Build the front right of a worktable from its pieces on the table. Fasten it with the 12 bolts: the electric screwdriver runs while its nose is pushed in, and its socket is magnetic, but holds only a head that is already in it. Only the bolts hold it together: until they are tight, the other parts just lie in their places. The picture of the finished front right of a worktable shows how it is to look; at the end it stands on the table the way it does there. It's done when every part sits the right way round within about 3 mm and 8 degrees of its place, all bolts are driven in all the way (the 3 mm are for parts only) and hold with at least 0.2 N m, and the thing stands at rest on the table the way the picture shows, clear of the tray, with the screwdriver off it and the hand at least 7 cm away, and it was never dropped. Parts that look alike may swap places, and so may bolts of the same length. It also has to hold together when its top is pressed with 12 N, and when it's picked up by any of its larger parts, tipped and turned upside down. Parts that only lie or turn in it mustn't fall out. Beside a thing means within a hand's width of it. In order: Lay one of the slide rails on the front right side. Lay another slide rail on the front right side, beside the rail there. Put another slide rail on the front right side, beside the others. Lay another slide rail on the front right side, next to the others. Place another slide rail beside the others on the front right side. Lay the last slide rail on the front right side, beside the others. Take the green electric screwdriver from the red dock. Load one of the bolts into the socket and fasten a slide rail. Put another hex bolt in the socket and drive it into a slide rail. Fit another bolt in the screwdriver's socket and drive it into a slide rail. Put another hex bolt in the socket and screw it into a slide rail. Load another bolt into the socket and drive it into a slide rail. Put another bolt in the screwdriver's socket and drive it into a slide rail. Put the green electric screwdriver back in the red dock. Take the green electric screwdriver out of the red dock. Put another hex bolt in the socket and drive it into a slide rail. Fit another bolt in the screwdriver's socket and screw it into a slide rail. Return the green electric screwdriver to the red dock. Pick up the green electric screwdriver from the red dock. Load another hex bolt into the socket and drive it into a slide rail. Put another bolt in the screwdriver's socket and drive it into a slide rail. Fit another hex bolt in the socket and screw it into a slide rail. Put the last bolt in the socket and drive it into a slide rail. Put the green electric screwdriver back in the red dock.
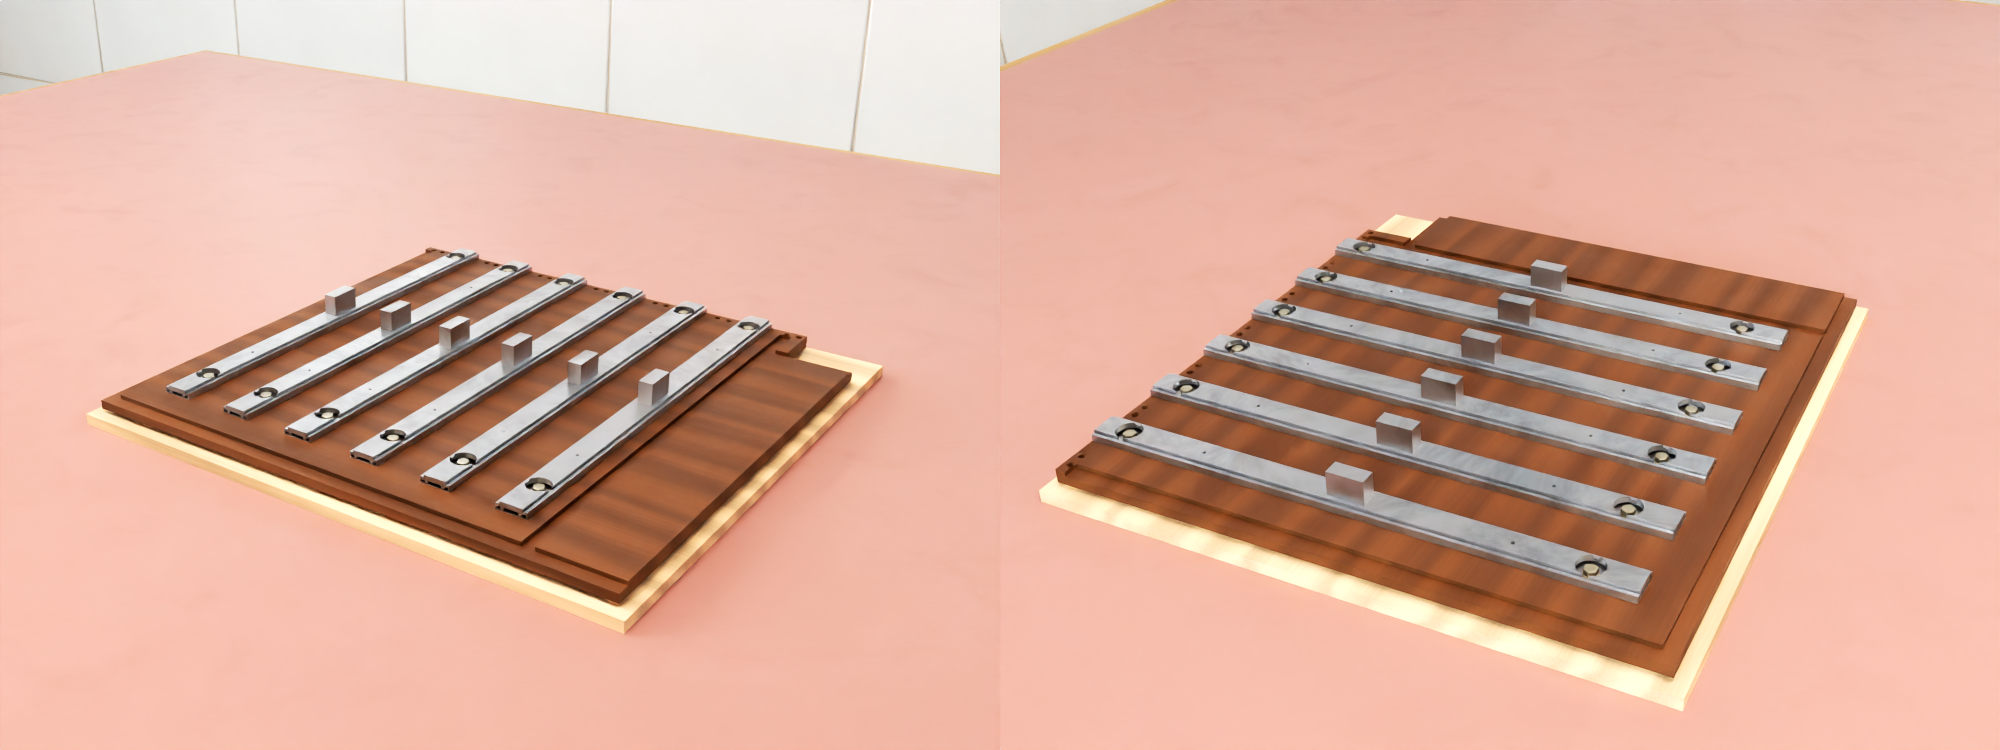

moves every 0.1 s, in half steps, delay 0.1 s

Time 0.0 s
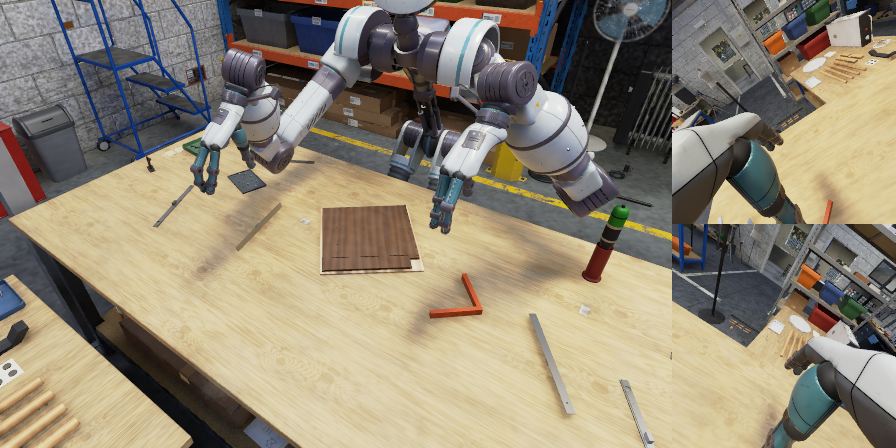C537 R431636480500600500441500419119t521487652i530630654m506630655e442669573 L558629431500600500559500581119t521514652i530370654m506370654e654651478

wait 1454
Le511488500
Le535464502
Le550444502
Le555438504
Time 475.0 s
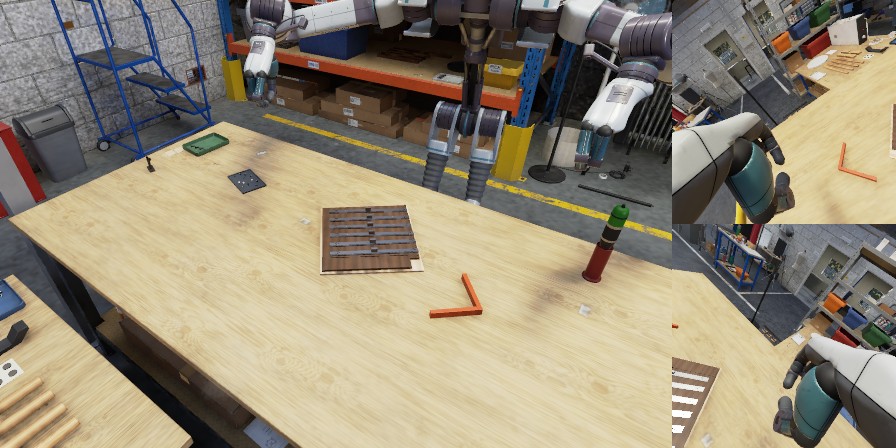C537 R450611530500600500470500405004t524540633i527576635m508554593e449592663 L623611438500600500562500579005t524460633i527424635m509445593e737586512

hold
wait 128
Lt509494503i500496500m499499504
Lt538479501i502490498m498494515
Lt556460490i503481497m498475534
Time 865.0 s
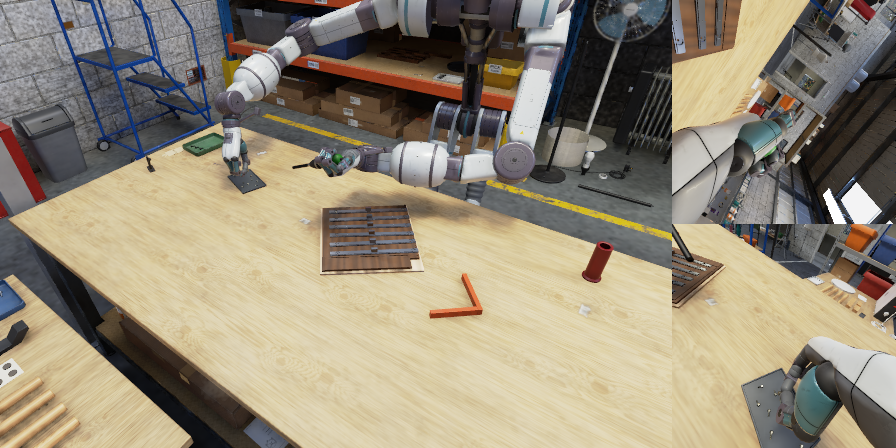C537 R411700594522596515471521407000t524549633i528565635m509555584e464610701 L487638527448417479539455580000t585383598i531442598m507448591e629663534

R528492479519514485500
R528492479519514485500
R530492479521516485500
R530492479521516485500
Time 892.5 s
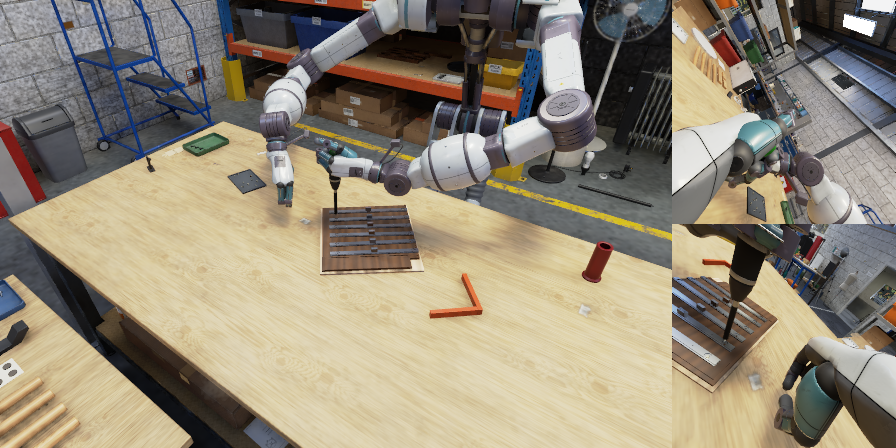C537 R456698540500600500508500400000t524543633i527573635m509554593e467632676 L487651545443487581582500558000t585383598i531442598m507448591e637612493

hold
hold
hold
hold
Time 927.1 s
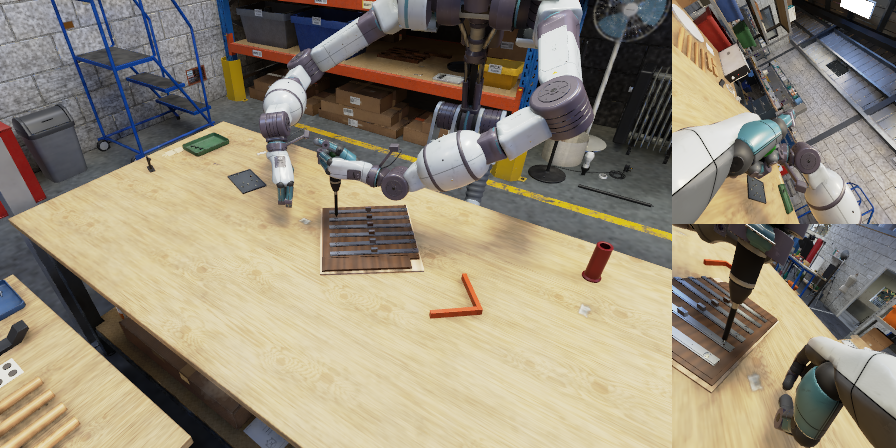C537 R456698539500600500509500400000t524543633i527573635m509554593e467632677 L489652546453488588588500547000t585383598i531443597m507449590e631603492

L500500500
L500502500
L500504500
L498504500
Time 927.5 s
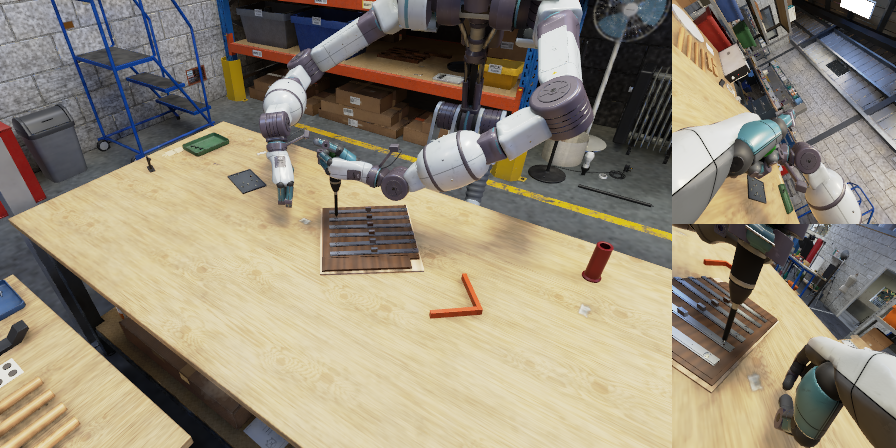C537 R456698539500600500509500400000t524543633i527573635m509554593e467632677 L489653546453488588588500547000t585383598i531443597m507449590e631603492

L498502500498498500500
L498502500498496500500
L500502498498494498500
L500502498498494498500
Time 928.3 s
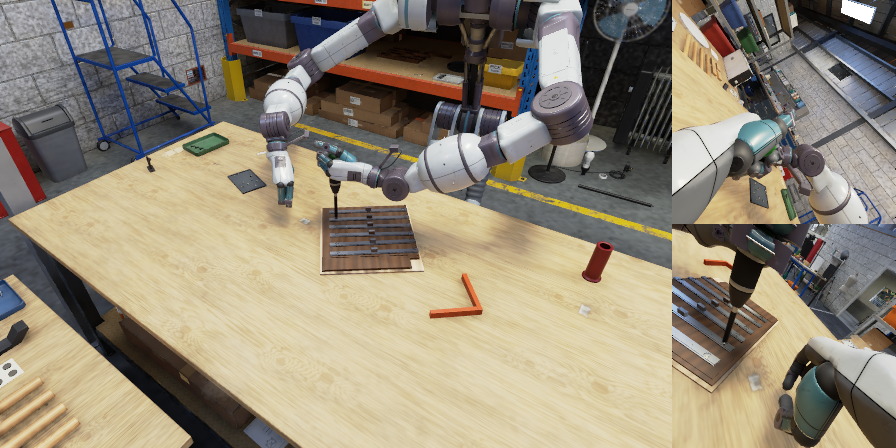C537 R456698539500600500509500400000t524543633i527573635m509554593e467632677 L488654545449488585586501551000t585383598i531443597m507449590e632607492

L498500500498494500500
L498502500
L498504500500496498500
L498498498500494498500
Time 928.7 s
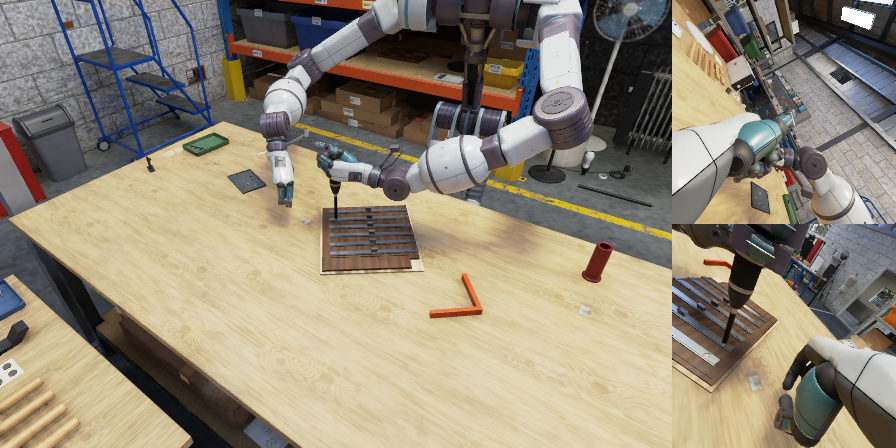C537 R456698539500600500509500400000t524543633i527573635m509554593e467632677 L488655545446488583584501555000t585383598i531443597m507449590e634610493

L498500500e504508501
L498500500498496500500
hold
L500502500
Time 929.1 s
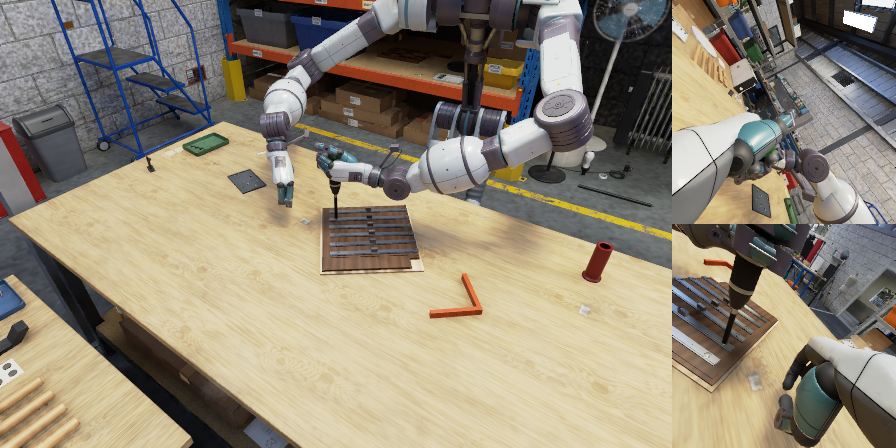C537 R456698539500600500509500400000t524543633i527573635m509554593e467632677 L487655545443488581582501557000t585383598i531443597m507449590e635612494

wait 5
L500500500
L500496500
L498490500
L498486498
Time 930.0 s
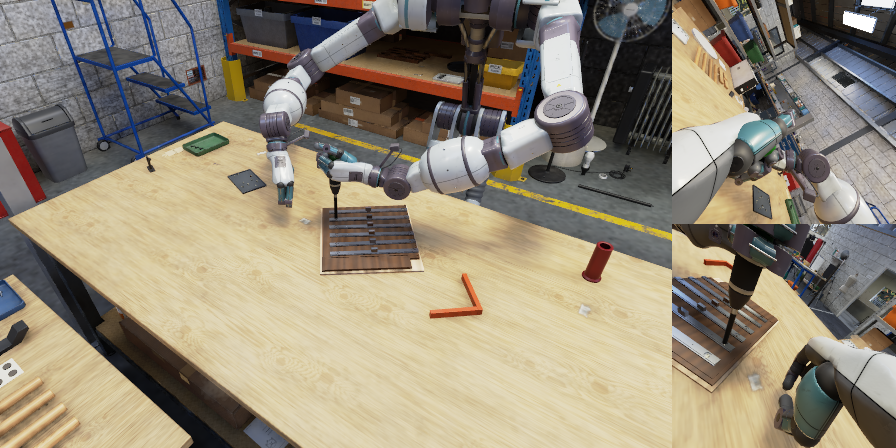C537 R456698540500600500509500400000t524543633i527573635m509554593e467632677 L487655545443489581582501558000t585383598i531443597m507449590e636613494

L498484500
L500486500
L500490500
L502494500
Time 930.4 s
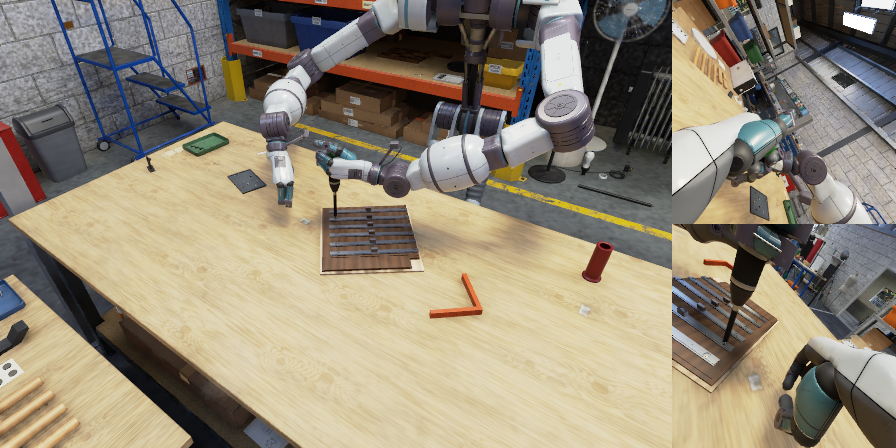C537 R456698539500600500509500400000t524543633i527573635m509554593e467632677 L487652545443488581582501558000t585383598i531443597m507449590e636612493

hold
hold
hold
hold
hold
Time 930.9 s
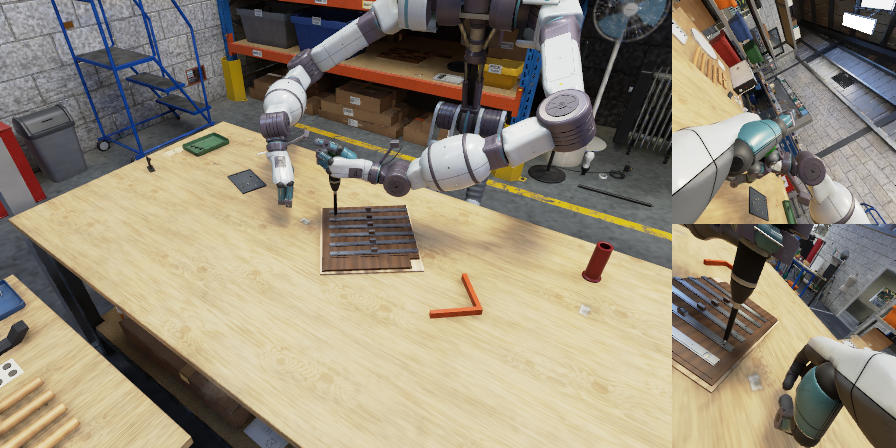C537 R456698539500600500509500400000t524543633i527573635m509554593e467632677 L487652545443488581582501558000t585383598i531443597m507449590e637612493

hold
hold
hold
hold
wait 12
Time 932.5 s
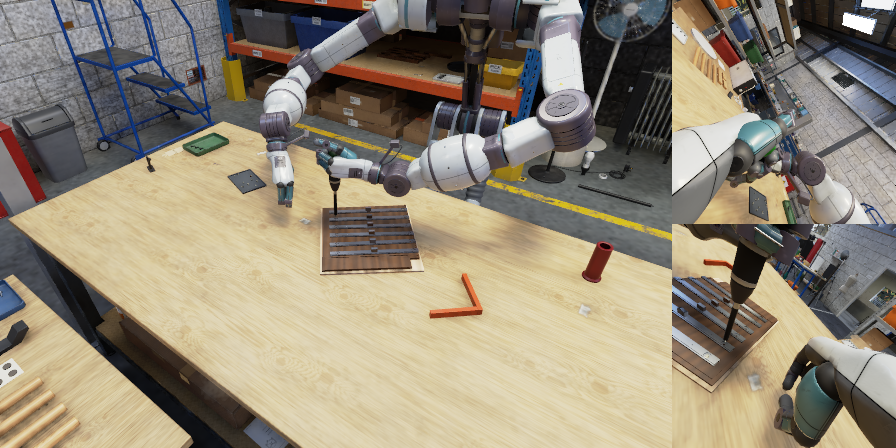C537 R456698539500600500509500400000t524543633i527573635m509554593e467632677 L487652545443488581582501558000t585383598i531443597m507449590e637612493

hold
hold
hold
hold
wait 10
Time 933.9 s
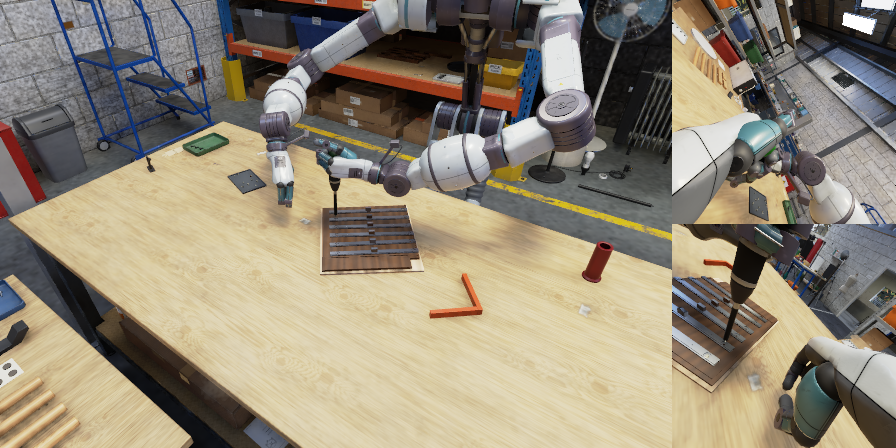C537 R456698539500600500509500400000t524543633i527573635m509554593e467632677 L487652545443488581582501558000t585383598i531443597m507449590e637612493

hold
hold
hold
hold
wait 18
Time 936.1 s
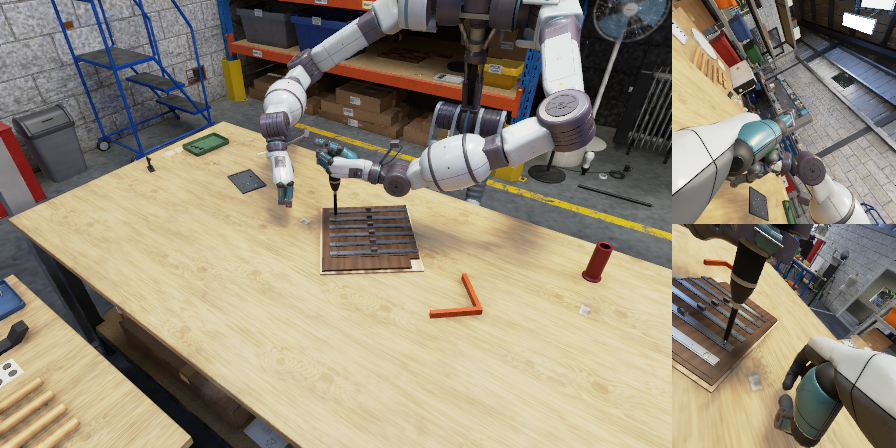C537 R456698539500600500509500400000t524543633i527573635m509554593e467632677 L487652545443488581582501558000t585383598i531443597m507449590e637612493

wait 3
L500500500498500498500
L498504502
L499506504495500497500
L499506504m500499496e494494499
L500504500
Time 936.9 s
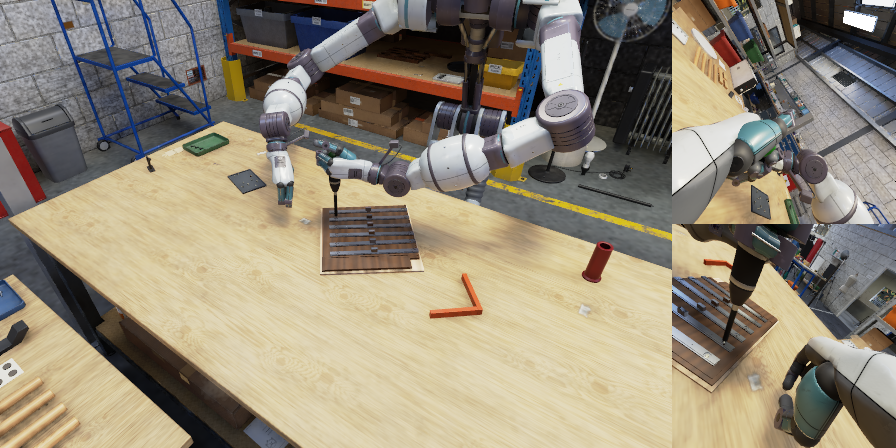C537 R456698539500600500509500400000t524543633i527573635m509554593e467632677 L487653545443490581582501558000t585383598i531443597m507449590e636612493

L502504500498502500500
L502506502498504498500
L502504502498506498500
hold
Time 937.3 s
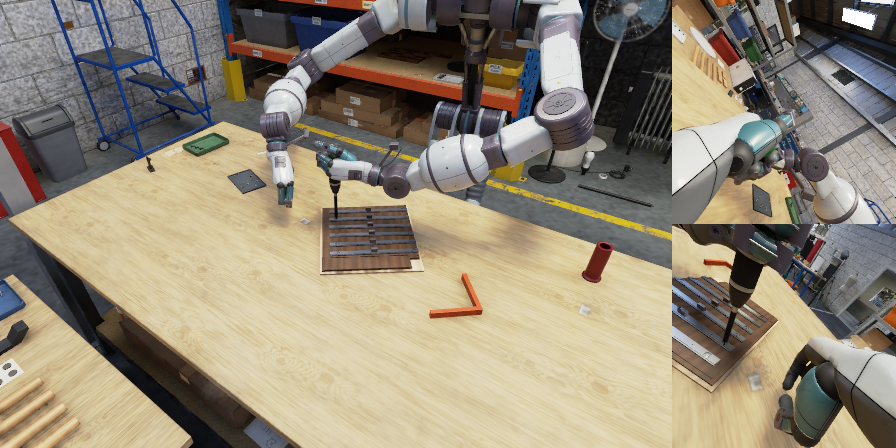C537 R456698539500600500509500400000t524543633i527573635m509554593e467632677 L487654546444490582583501556000t585383598i531443597m507449590e635611493

L502500500498504500500
L504500499498506498500
L504500499498506498500
L504500499500506500500
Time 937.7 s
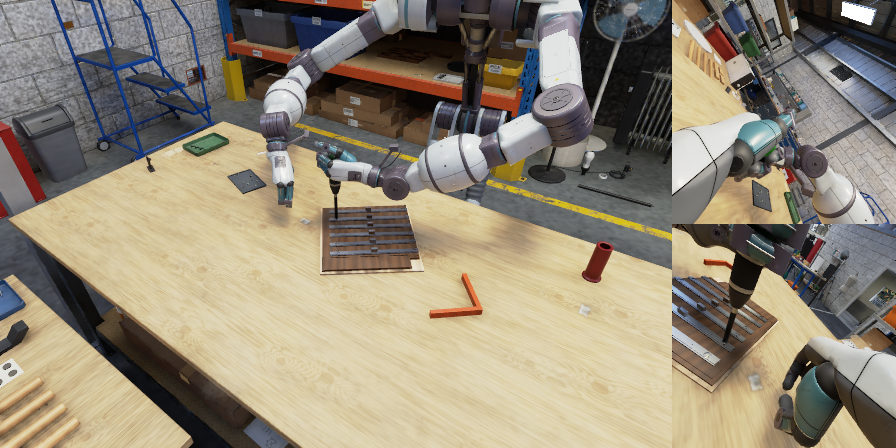C537 R456698539500600500509500400000t524543633i527573635m509554593e467632677 L488655546447490584585501553000t585383598i531443597m507449590e633608493

L502502502
L502502502498504498500
L502502502498506498500
L502500502
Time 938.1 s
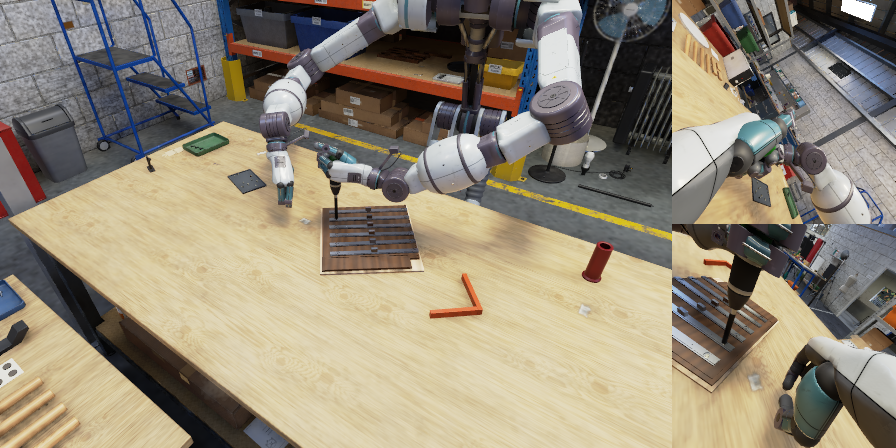C537 R456698539500600500509500400000t524543633i527573635m509554593e467632677 L489656546450490586587501550000t585383598i531443597m507449590e632606492

L502502502498504498500
L502502502498504498500
hold
L500500502
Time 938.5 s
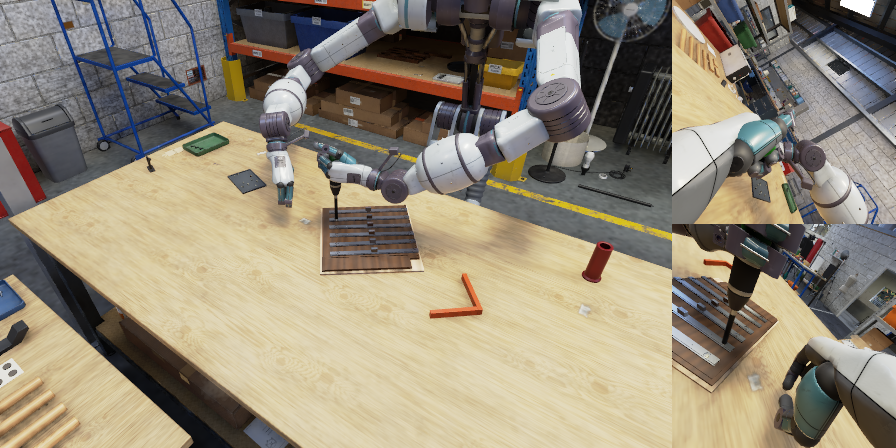C537 R456698539500600500509500400000t524543633i527573635m509554593e467632677 L489656546453490588588501548000t585383598i531443597m507449590e630604492

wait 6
L500500500
hold
L500502502
hold
L498502500
hold
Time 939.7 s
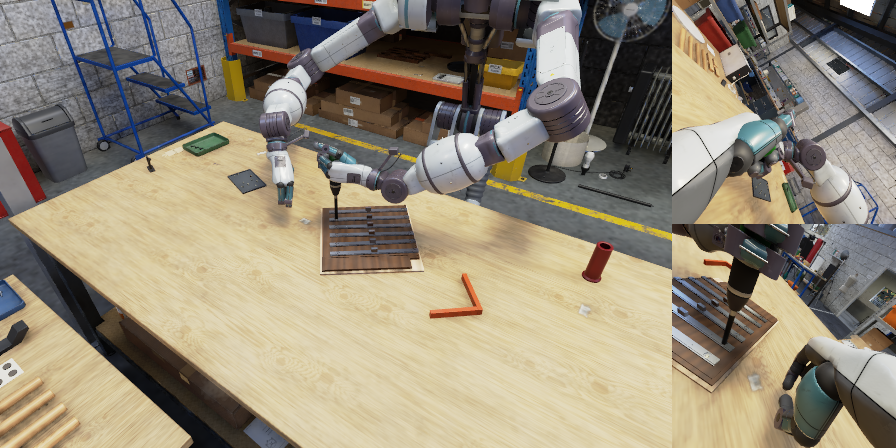C537 R456698539500600500509500400000t524543633i527573635m509554593e467632677 L489656547453491588588501547000t585383598i531443597m507449590e630604492

L500502500
hold
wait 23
L498502500
L498504500
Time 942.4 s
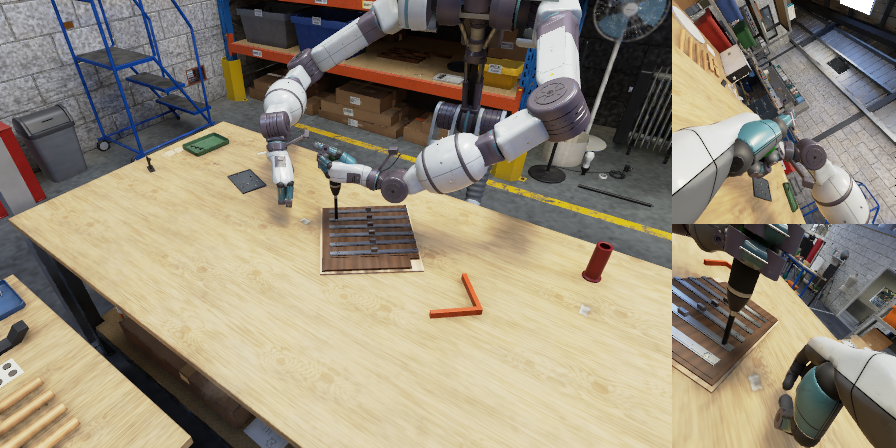C537 R456698540500600500509500400000t524543633i527573635m509554593e467632677 L489657547453491588588501548000t585383598i531443597m507449590e630604492

L496506501
L497508503
hold
hold
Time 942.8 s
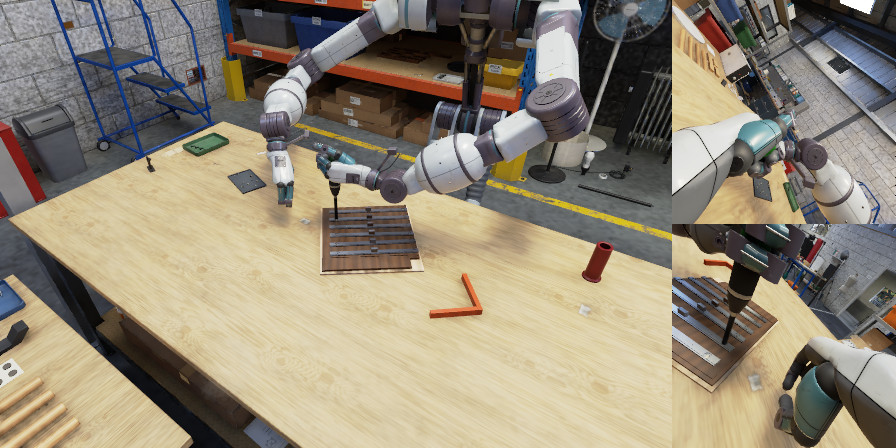C537 R456698540500600500509500400000t524543633i527573635m509554593e467632677 L488657547453492588588501548000t585383598i531443597m507449590e629605493

L502504500
hold
L500506500
hold
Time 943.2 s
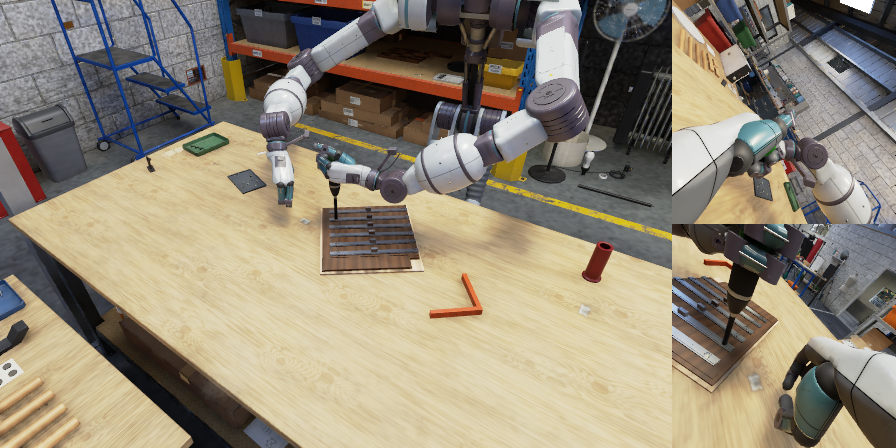C537 R456698540500600500509500400000t524543633i527573635m509554593e467632677 L488657547453492588588501548000t585383598i531443597m507449590e629605493

hold
L502504498
hold
L502504498
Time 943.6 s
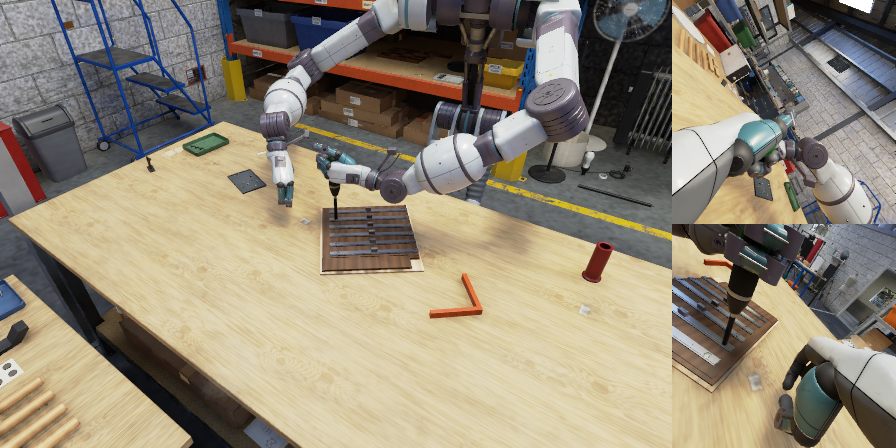C537 R456698540500600500509500400000t524543633i527573635m509554593e467632677 L488658547453492588588501548000t585383598i531443597m507449590e629605493

L502502498
L502500498
L502498498
L502496498
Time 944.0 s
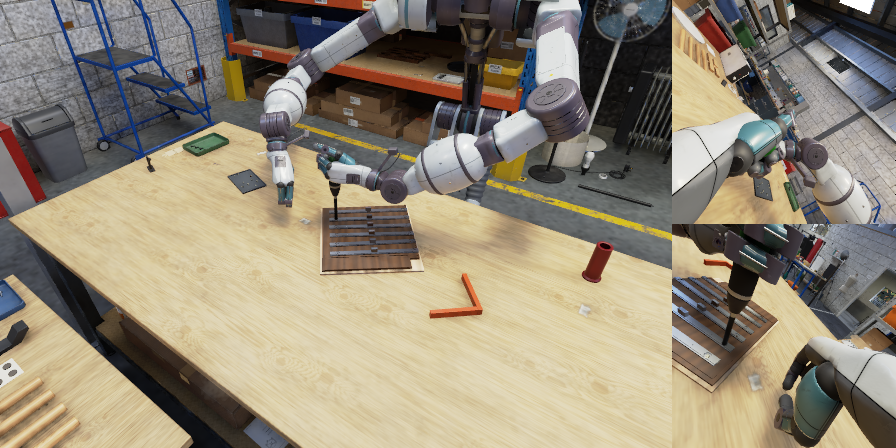C537 R456698540500600500509500400000t524543633i527573635m509554593e467632677 L489657547453492588588501548000t585383598i531443597m507449590e629605493

L502496498
hold
hold
hold
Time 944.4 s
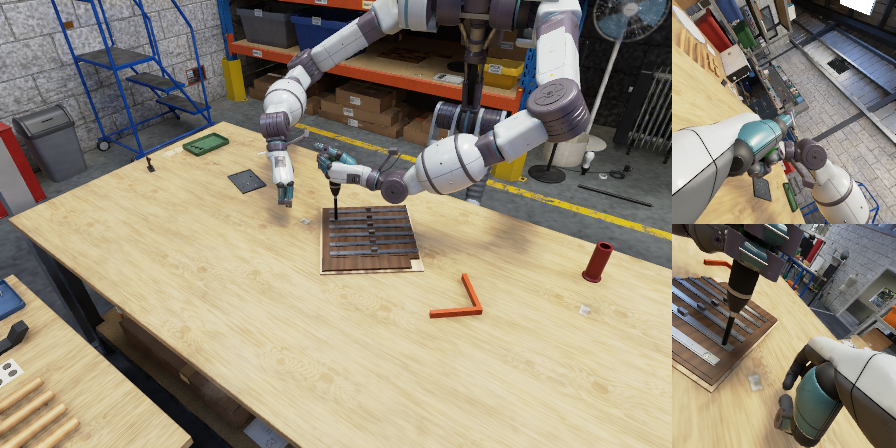C537 R456698539500600500509500400000t524543633i527573635m509554593e467632677 L489657546453491588588501548000t585383598i531443597m507449590e630605492

hold
hold
hold
hold
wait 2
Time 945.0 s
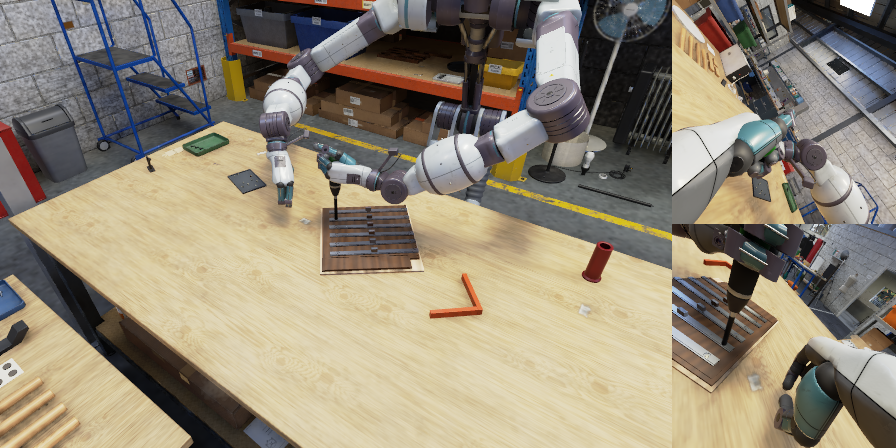C537 R456698539500600500509500400000t524543633i527573635m509554593e467632677 L489657546453490588588501548000t585383598i531443597m507449590e629605493

hold
hold
hold
hold
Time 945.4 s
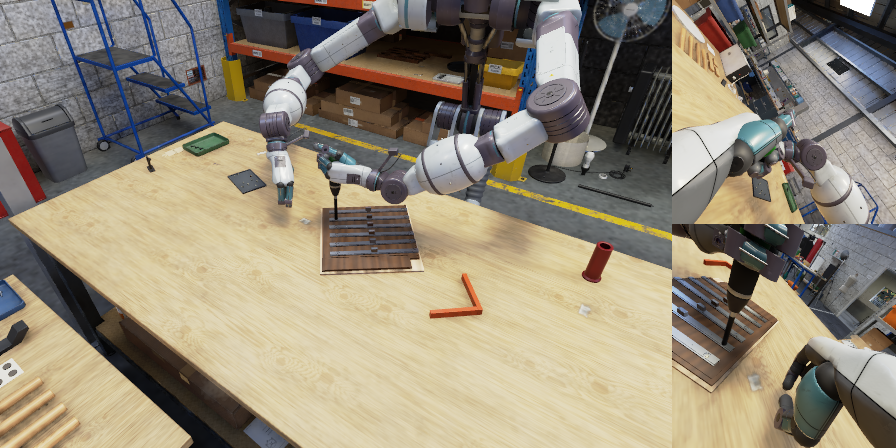C537 R456698539500600500509500400000t524543633i527573635m509554593e467632677 L489657546453490588588501548000t585383598i531443597m507449590e629605493

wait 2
L498502500
L497506503
L497508505
L498510502m500499496
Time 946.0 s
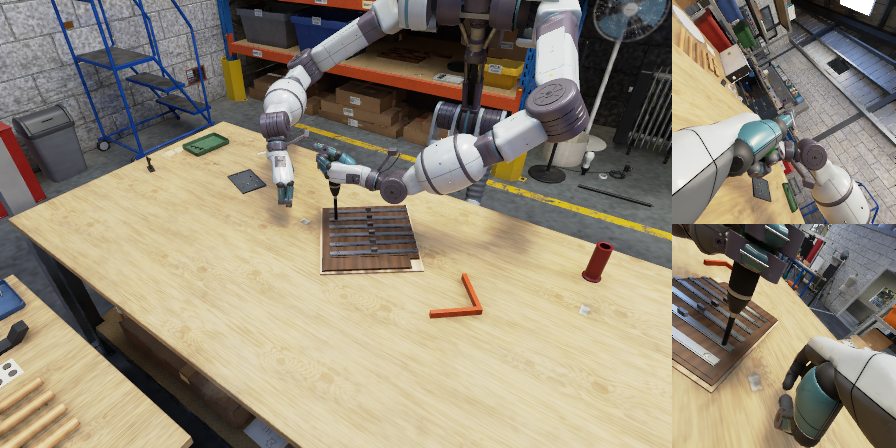C537 R456698539500600500509500400000t524543633i527573635m509554593e467632677 L488657547453491588588501547000t585383598i531443597m507450589e629605493

L500510500
hold
hold
hold
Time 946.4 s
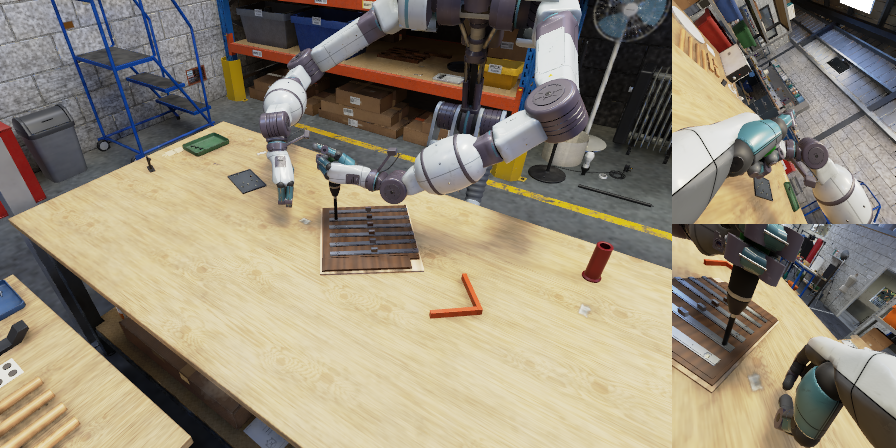C537 R456698540500600500509500400000t524543633i527573635m509554593e467632677 L488658547453492588588501548000t585383598i531443597m507450589e629605493

hold
hold
L502506500
hold
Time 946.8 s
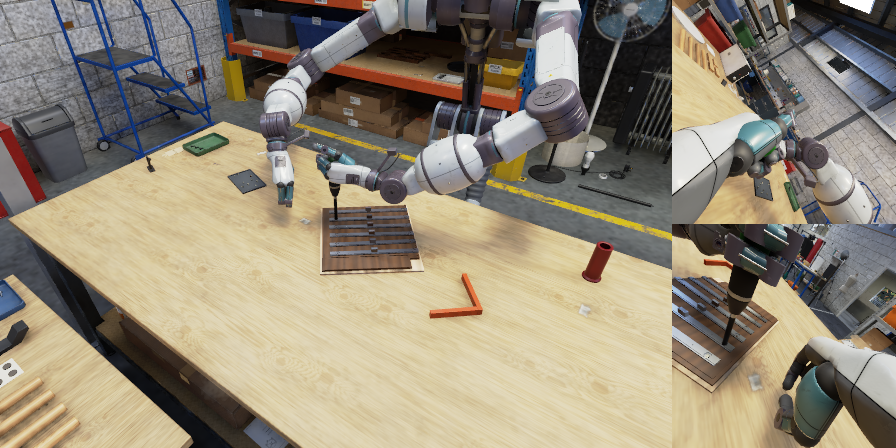C537 R456698540500600500509500400000t524543633i527573635m509554593e467632677 L488658547453492588588501548000t585383598i531443597m507450589e629605493

L500506498
hold
hold
hold
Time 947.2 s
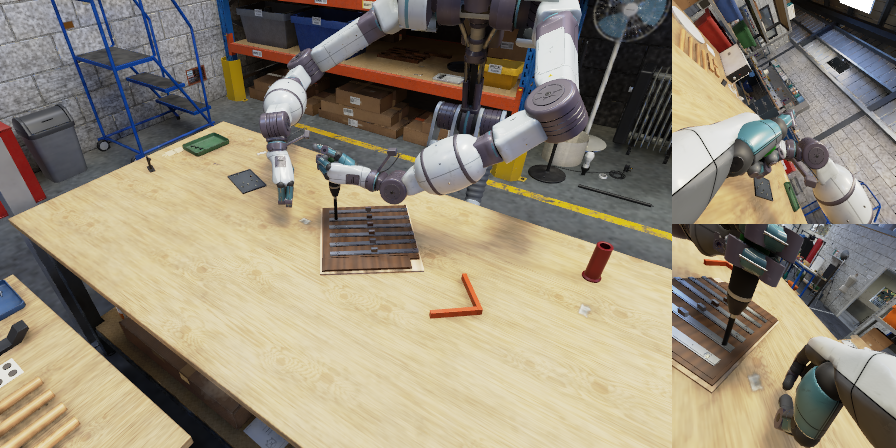C537 R456698540500600500509500400000t524543633i527573635m509554593e467632677 L488658547453492588588501548000t585383598i531443597m507450589e629605493

L502506500
hold
hold
L502506498
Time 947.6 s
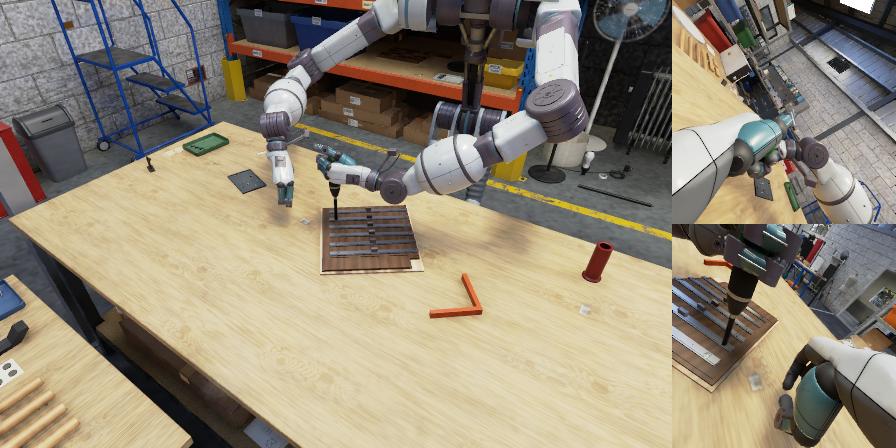C537 R456698540500600500509500400000t524543633i527573635m509554593e467632677 L488658547453492588588501548000t585383598i531443597m507450589e629605493

Lm500499495
hold
L502502500
L502500498
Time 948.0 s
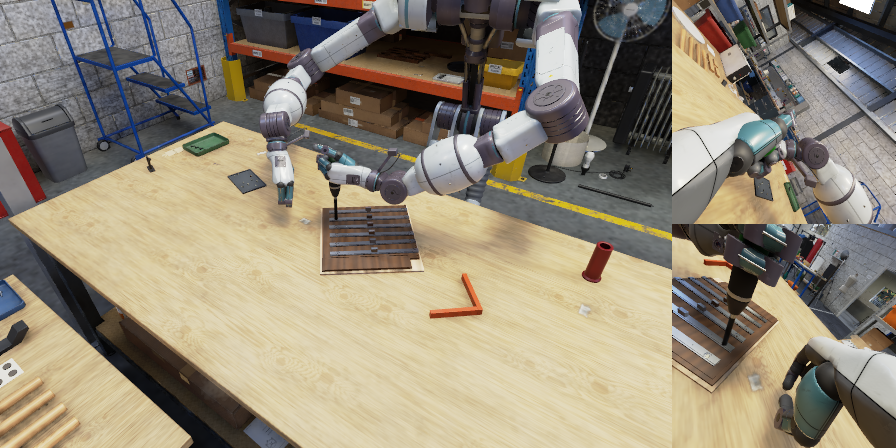C537 R456698540500600500509500400000t524543633i527573635m509554593e467632677 L489658547453492588588501548000t585384598i531443597m507450589e629605493

L501498496
L501498496
hold
hold
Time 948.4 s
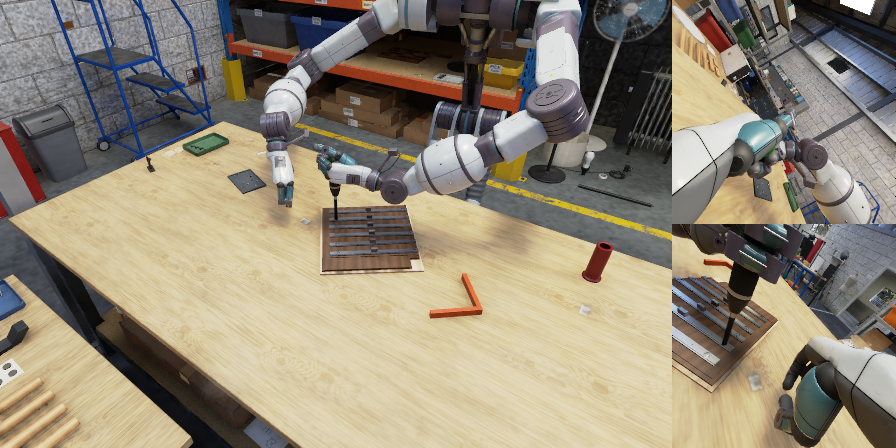C537 R456698539500600500509500400000t524543633i527573635m509554593e467632677 L489657546453491588588501548000t585384598i531443597m507450589e629605493

hold
L502500500
hold
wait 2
L500500500500500500500
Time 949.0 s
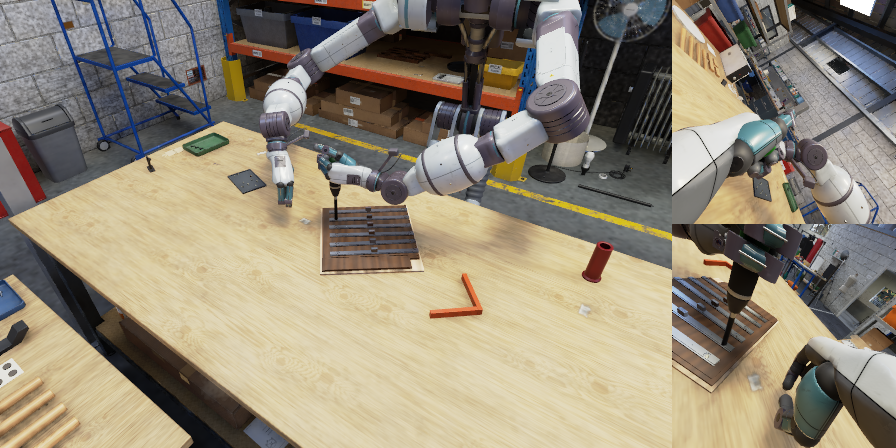C537 R456698539500600500509500400000t524543633i527573635m509554593e467632677 L489657546453491588588501548000t585384598i531443597m507450589e629605493

hold
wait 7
L498504502
L499506504
L499510504
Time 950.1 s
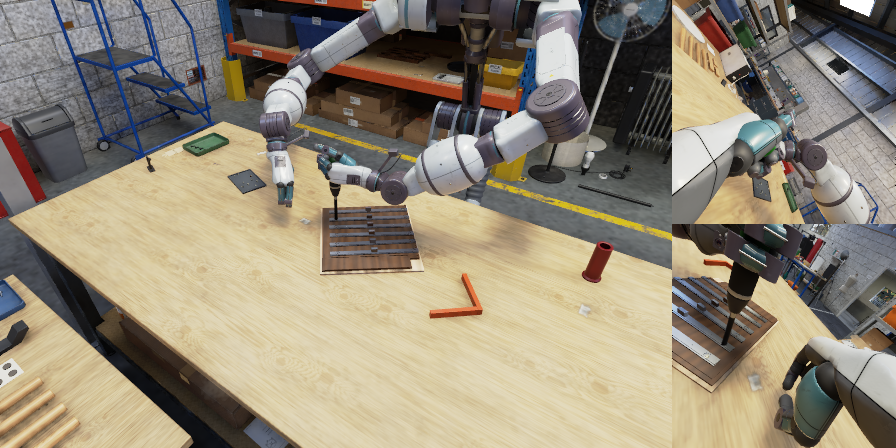C537 R456698539500600500509500400000t524543633i527573635m509554593e467632677 L489657546453490588588501547000t585384598i531443597m507450589e629605493

L498510502
hold
L500506500
hold
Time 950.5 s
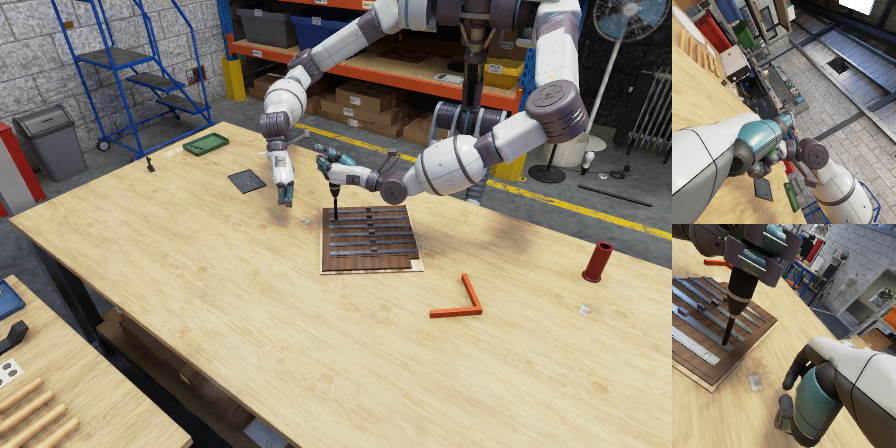C537 R456698540500600500509500400000t524543633i527573635m509554593e467632677 L488658547452492588588501548000t585384598i531443597m507450589e629606493

L500504500
L502500498
L503496495
L501496494
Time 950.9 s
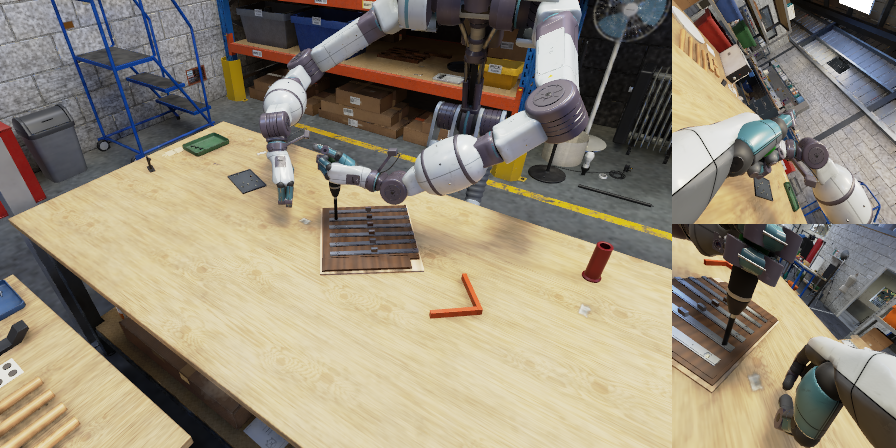C537 R456698540500600500509500400000t524543633i527573635m509554593e467632677 L489658547453492588588501548000t585384598i531443597m507450589e629605493

L501496496
L500494500
L500492500
L500490500
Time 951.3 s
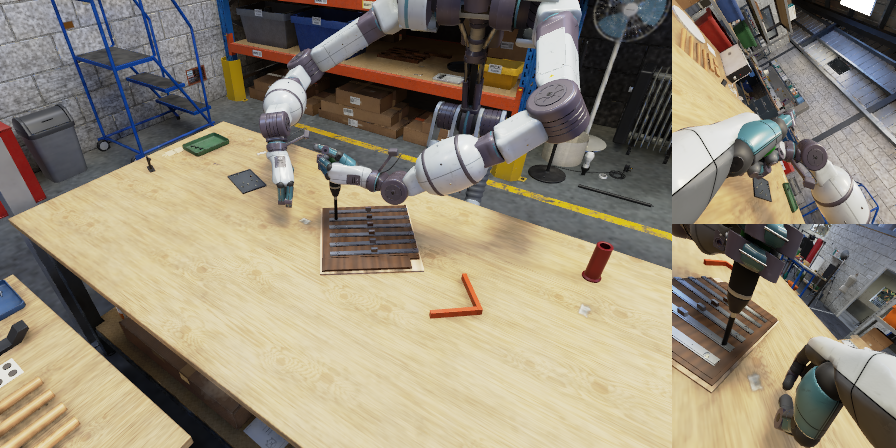C537 R456698539500600500509500400000t524543633i527573635m509554593e467632677 L489657546453490588588501548000t585384598i531443597m507450589e630605493

L500490502
L500496502
hold
hold
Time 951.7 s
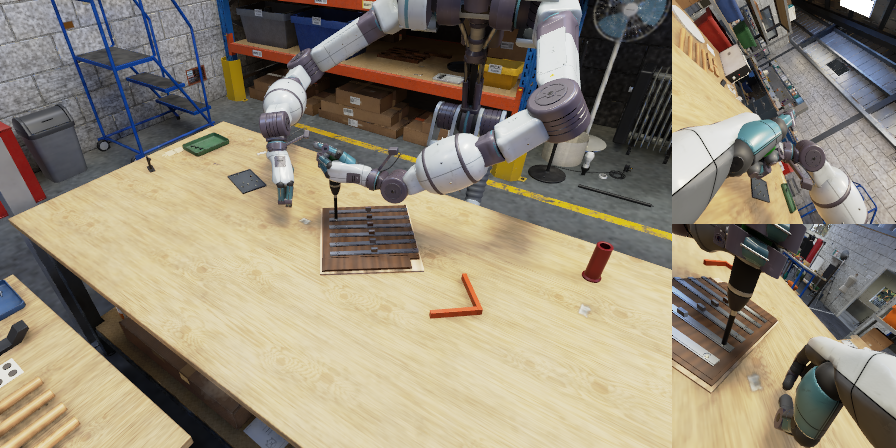C537 R456698539500600500509500400000t524543633i527573635m509554593e467632677 L489656546453490588588501548000t585384598i531443597m507450589e630605492

hold
hold
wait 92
R498500502500502500500 L500496500
R492500512503508497500 L498486500
